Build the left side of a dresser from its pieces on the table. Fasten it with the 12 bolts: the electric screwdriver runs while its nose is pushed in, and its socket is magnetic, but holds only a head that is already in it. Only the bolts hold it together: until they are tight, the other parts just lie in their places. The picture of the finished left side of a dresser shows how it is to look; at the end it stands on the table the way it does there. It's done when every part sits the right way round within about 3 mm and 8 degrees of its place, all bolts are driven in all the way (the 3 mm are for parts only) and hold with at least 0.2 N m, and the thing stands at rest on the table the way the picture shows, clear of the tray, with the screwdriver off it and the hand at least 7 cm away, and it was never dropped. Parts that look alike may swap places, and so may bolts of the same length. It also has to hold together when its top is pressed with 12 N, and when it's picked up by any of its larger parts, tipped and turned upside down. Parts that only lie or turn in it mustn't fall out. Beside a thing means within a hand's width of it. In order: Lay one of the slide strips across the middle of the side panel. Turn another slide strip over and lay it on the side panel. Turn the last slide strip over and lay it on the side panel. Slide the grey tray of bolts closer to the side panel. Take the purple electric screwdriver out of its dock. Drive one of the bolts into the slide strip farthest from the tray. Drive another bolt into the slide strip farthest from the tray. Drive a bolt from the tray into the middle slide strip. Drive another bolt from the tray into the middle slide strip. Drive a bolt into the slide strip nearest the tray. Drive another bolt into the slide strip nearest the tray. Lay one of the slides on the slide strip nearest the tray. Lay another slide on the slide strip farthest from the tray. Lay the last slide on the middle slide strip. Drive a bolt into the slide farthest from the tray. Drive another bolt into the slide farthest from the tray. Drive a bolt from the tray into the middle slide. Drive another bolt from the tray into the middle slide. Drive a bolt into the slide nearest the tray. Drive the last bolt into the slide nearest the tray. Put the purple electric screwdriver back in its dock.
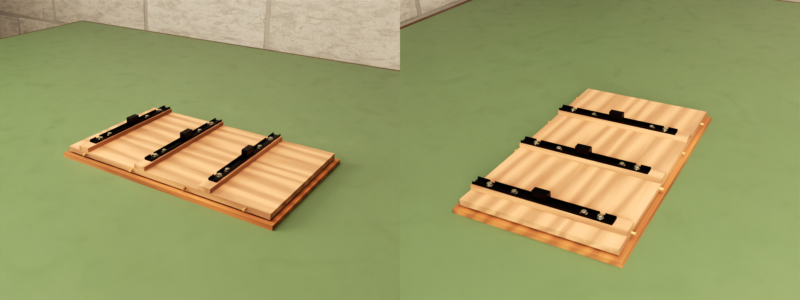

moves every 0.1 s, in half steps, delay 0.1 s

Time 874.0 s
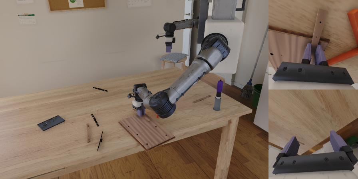C526 R563621671498600499526501597094e636573707 L499692539498600496582504557015e525629464

L498474499
L500472497500498500500
L502472494500492500500e493484489
L503478487500484500500
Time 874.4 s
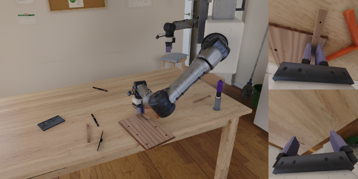C526 R563621671498600499526501597094e636573707 L499686538498600496580504560015e524626463

L503484480500476500500
L505492474498470499500
L507496468498466499500
L508500463500464500500
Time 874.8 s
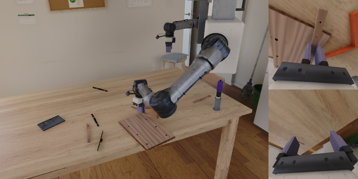C526 R563621671498600499526501597094e636574707 L500684533499600495566504575015e526625458

L508500463500462500500
L507502465500462500500
L507500465500464500500
L507500465500464500500
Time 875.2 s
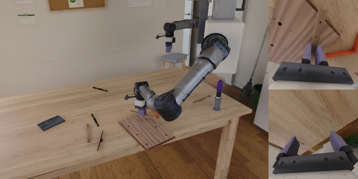C526 R563621671498600499526501597094e636574707 L503684525501600496542504590015e530625451

L507498465500462500500
L509498466500462500500
L509500466500464500500
L509500466500464500500
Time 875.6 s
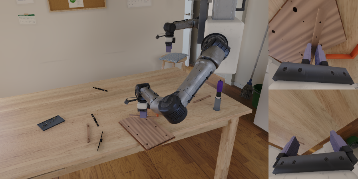C526 R563621671498600499526501597094e636574707 L505684518502600496516504599015e535624445

L509498466500464500500
L507498465500462500500
L506500466500462500500
L506500466500464500500
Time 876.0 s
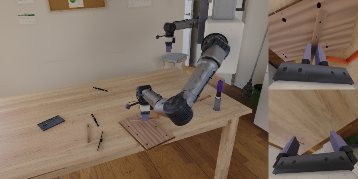C526 R563621671498600499526501597094e636574707 L507683511503600497488503599015e540622439

L507502468500464500500
L509502466500464500500e518482474
L509502466500464500500
L507502468500468500500
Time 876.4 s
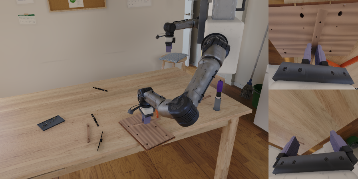C526 R563621671498600499526501597094e636573707 L509684504504600498462503592015e544619434

L508504473500472500500
L505506481500480500500
L501508488500490500500
L501506496500496500500
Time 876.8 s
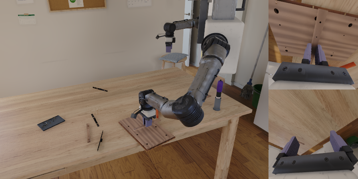C526 R563621671498600499526501597094e636573707 L510685500504600499448503585015e547618431

hold
hold
L500500500
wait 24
L500502500
L500504500
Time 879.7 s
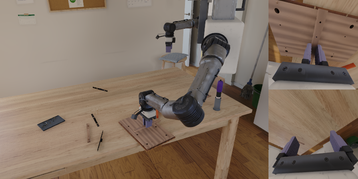C526 R563621671498600499526501597094e636573707 L510685500504600499448503585015e547618431

L500506500
L500510500
L501512498
L501512498
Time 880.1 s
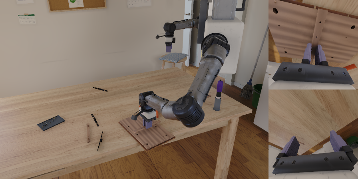C526 R563621671498600499526501597094e636573707 L511687500504600499448503585015e547619431

L500512500
L499512502500498497500
L500510500
L498510499500500500500
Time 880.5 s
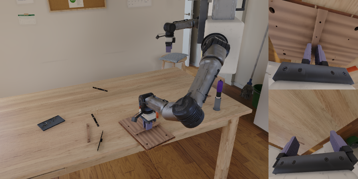C526 R563621671498600499526501597094e636573707 L510690500505600499447504585015e547620432

L500510497
L500508500
L500506500
L500500500
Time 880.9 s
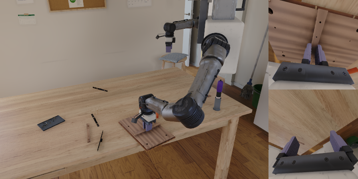C526 R563621671498600499526501597094e636573707 L510691499504600498447504585015e547620432

hold
hold
L500500500
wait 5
L498502499
hold
L501502498500498500500
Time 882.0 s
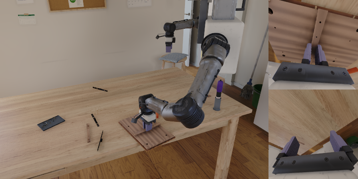C526 R563621671498600499526501597094e636573707 L510691499504600498447504585015e547620432

hold
L503502500501500498500
L502502501500502497500
L500500503
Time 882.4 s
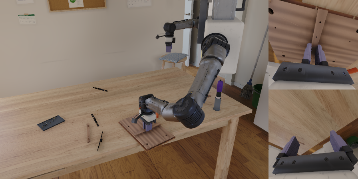C526 R563621671498600499526501597094e636573707 L510691499504600499447503585015e547620432

L499500504501502498500
hold
L499502502500498500500
hold
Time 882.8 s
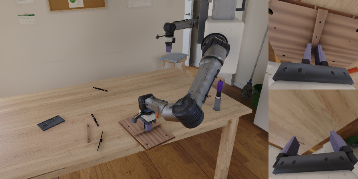C526 R563621671498600499526501597094e636573707 L510691499505600498447504585015e547621432

L500502500
L501502498501502498500
L503502500
hold
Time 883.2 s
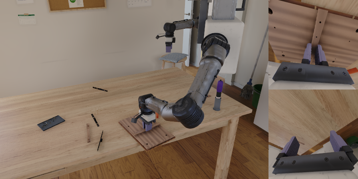C526 R563621671498600499526501597094e636573707 L510691499505600498447504585015e547620432

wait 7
L503504500
hold
L503508500
L503510500
L502500501500500500500
hold
hold
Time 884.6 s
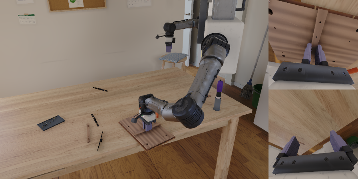C526 R563621671498600499526501597094e636573707 L510691500504600498448504585015e547621432

hold
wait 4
L500500500501500498500
L501502498
L501504498500498500500
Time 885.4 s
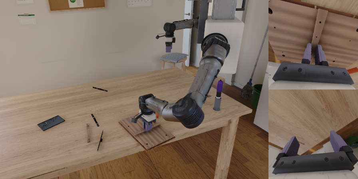C526 R563621671498600499526501597094e636573707 L510691500505600498447504585015e547620432

L501504498
hold
L503502500
L503502500501502498500
L502504501
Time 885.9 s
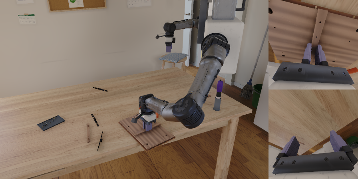C526 R563621671498600499526501597094e636573707 L510691499504600498447504585015e547620432

hold
L499504502
L497502500501498498500
L496504499
